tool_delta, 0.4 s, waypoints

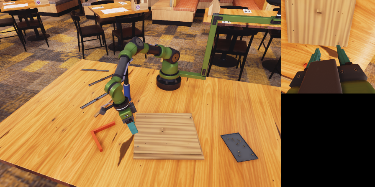R -50 622 573, 29 96 -3, 26 -11 -96, 56. Camera 720, -1 60 80, 100 2 0

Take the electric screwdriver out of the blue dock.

R537387413501499543500
